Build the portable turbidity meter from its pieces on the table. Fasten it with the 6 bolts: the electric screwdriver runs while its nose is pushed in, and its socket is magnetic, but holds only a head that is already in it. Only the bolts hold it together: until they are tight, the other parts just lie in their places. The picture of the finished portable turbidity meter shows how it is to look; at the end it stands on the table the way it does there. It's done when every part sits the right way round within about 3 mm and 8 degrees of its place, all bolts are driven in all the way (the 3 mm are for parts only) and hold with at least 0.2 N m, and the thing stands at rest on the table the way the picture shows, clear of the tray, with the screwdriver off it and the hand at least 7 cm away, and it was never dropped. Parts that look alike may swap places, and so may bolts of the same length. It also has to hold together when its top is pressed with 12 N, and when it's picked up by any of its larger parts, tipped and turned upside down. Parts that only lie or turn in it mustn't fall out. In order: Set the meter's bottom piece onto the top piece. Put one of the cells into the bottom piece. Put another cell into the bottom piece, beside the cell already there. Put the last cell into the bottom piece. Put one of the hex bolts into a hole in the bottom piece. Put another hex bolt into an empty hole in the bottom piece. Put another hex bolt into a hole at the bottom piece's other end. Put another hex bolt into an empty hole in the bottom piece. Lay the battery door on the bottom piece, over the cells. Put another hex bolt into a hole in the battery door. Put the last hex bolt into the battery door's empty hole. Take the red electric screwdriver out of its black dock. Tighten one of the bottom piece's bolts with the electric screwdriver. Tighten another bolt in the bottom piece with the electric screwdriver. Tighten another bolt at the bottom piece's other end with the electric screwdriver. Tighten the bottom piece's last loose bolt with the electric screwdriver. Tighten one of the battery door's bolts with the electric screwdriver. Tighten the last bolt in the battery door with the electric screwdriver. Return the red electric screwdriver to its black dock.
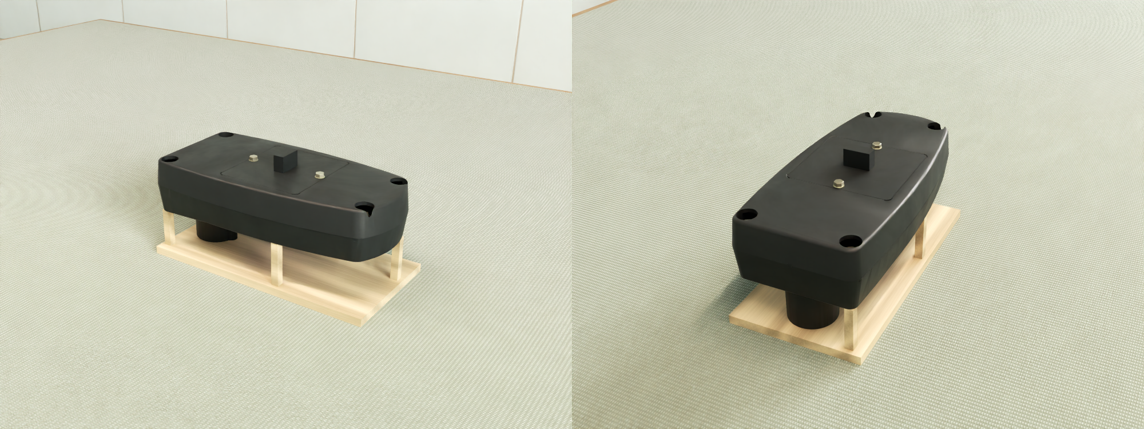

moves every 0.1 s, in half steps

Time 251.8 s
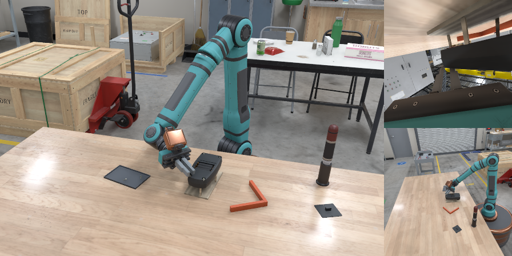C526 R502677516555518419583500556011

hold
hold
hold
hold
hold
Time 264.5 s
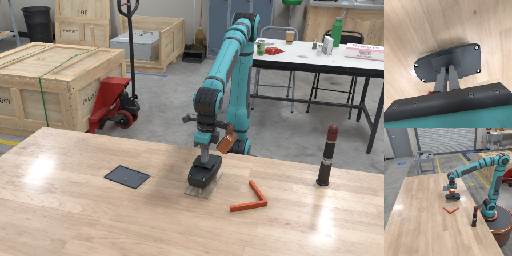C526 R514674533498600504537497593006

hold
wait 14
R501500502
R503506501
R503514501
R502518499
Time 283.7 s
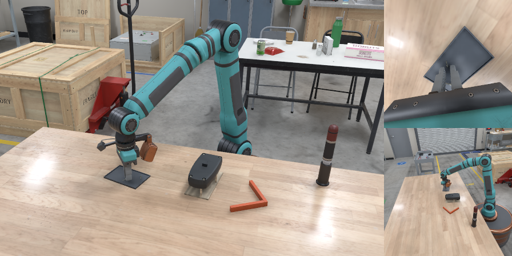C526 R443696537500600500460500592012

R503510501
R503504501
hold
hold
R503498501500500500487
hold
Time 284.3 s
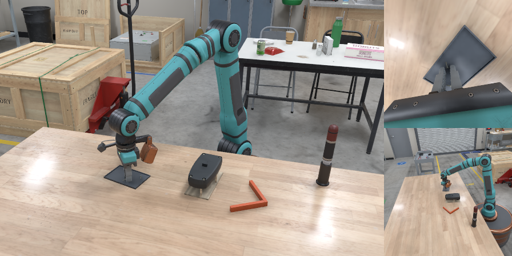C526 R444697537500600499462500592006

hold
hold
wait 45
R501494502
R503474501
R506450500501502497500
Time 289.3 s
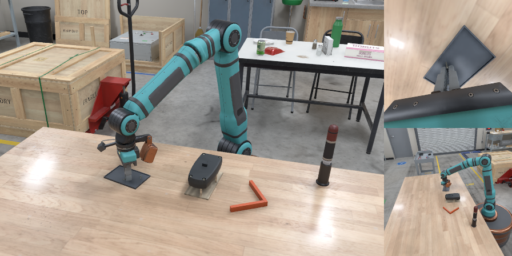C526 R444696537500600500462500592006

R517430500503508492500
R530420499505514485500
R542422497509518477500
R554428496508522471500
R562440494509526467500
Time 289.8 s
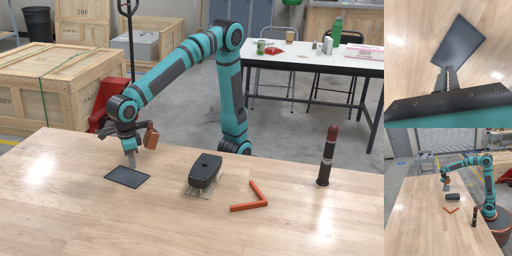C526 R450682536512599503472500596006

R569448495509528462500
R573456494508530460500
R574462493506530459500
R574466493504530460500
R574470493502532461500
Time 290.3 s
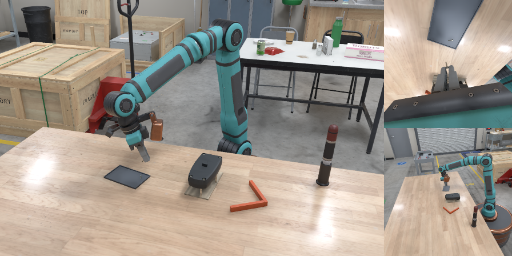C526 R464674535537593503492500600006

R574474491500532460500
R574476491500532460500
R575478489497530458500
R575480489495530459500
R574484487493530460500
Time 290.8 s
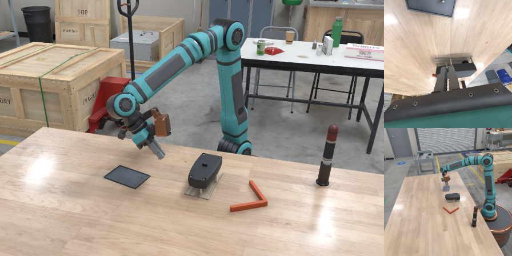C526 R478670533560580492513501599006

R574484487491530460500
R574486487491530460500
R572486486489532461500
R570488486488532462500
R568490487486532463500
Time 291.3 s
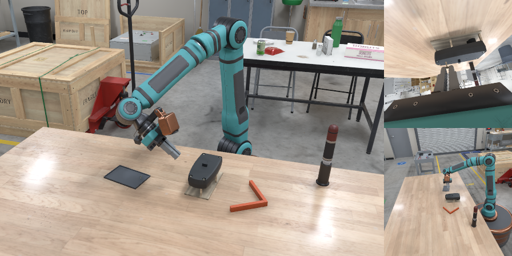C526 R492668530575561473533500594006

R568492487484530463500
R567492485482530464500
R567496485480530465500
R563496485480530465500
R559500486479530467500
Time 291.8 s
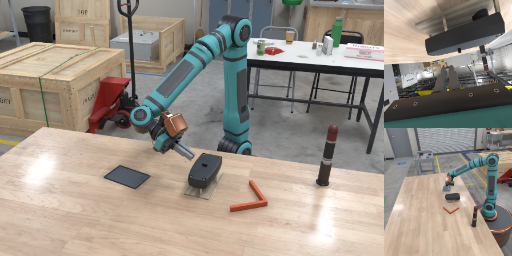C526 R505667527579537452552501585006

R554504486480528469500
R547510488482526475500
R538516492484522480500
R525522497489514487500
R515526499
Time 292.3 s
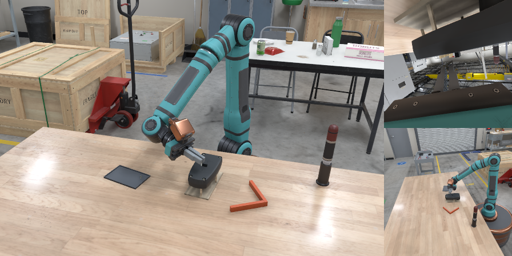C526 R512670525575520437564501577006

hold
R504510500
hold
hold
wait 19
R503502501499502498500
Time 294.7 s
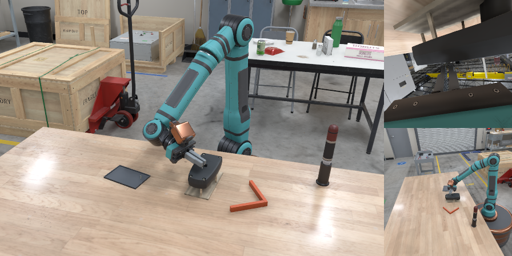C526 R513672525575519436565501576006

R501508502497502499500
R501510502
R500508500
R502504499499500498500
hold
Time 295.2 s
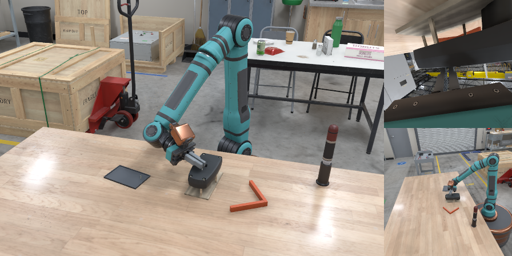C526 R513674525575517436565501576006

R503500501
R503500503
hold
hold
R501498502
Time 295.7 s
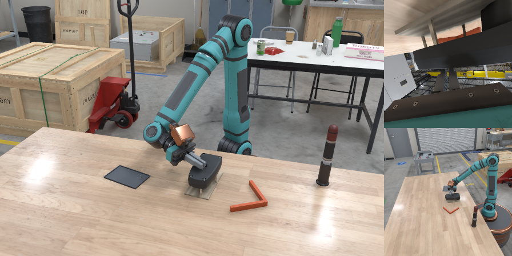C526 R513674525575517435565501576006

hold
hold
R500498500
hold
R502498499
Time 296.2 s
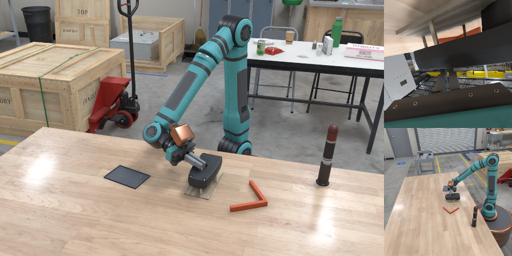C526 R513674525575517436565501576006

hold
R503500501
hold
hold
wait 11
R503500501
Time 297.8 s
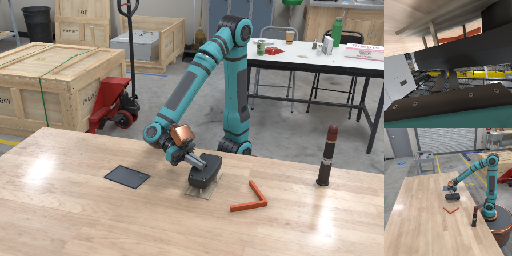C526 R513674525575517436565501576006

R503502501
hold
R503500501500500500515
R503500501500500500505
hold
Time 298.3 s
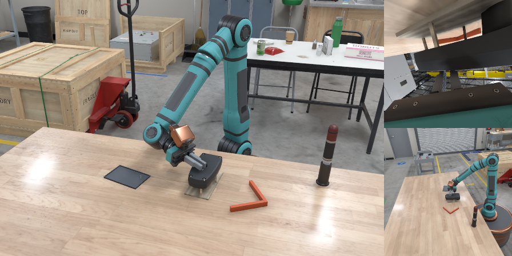C526 R513675525575517436565501576011

R501498502
hold
hold
hold
R503498501
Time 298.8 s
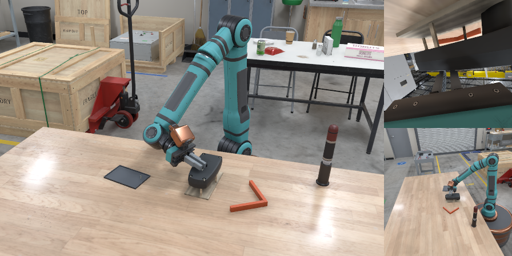C526 R513675525575517436565500576011

hold
hold
hold
hold
hold
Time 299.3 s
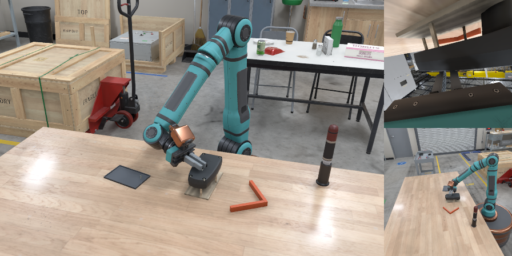C526 R513675525575517436565500576011

hold
hold
hold
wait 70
R501496502
R501484502501502502500
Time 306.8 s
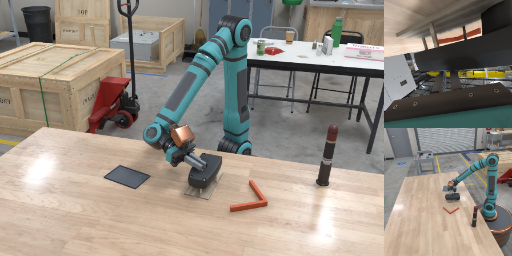C526 R513675525575517436565500576011

R500470500501504504500
R496468501505510507500
R492476501509518512500
R487488501514526514500
R483494500519534516500
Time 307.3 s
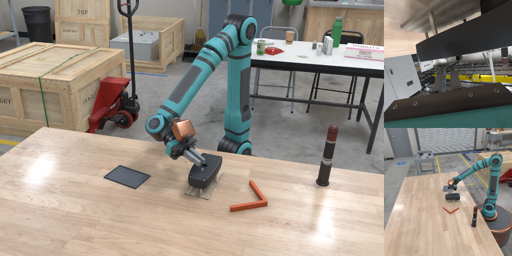C526 R511671524567524430572501569011

R478498500522538517500
R475498501524542517500
R473498502524544517500
R474498504524546517504
R472498504525546514500
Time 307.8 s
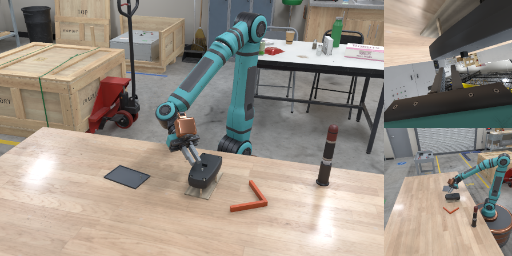C526 R506671524542543420588500547015

R472500504524546512500
R470502505525546510500
R471500507524546508500
R469500510524546508500
R470500511524548506503
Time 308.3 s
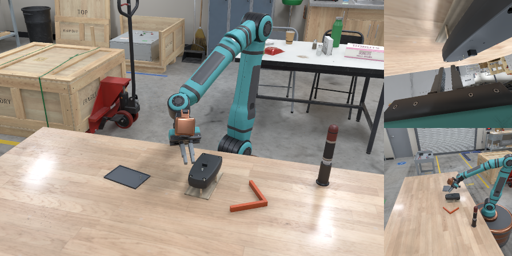C526 R500672525515558420598500518015

R472500511523546504500
R472500511522546502494
R472500511520544501500
R474500510520542501500
R476498511517540500500
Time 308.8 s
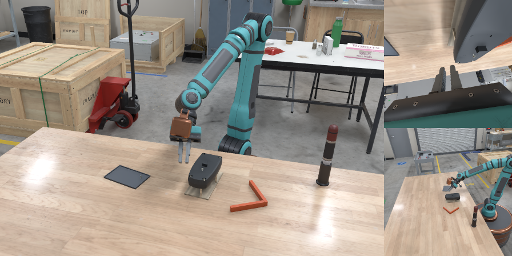C526 R495673527491570429599500488012

R478498510516538498500
R478498510514536497500
R480500510514536497500
R480500510516536496500
R480500510516536496500
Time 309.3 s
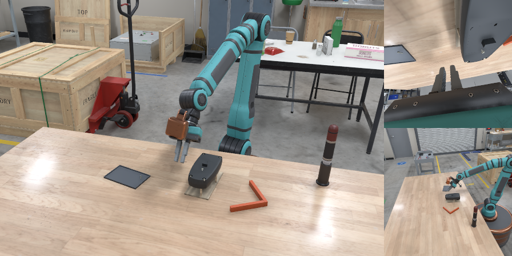C526 R491673529477577440594501465012

R478500510515538494500
R477500513514540492500
R475500514514544492500
R475500514514546492500
R475500514514548491500
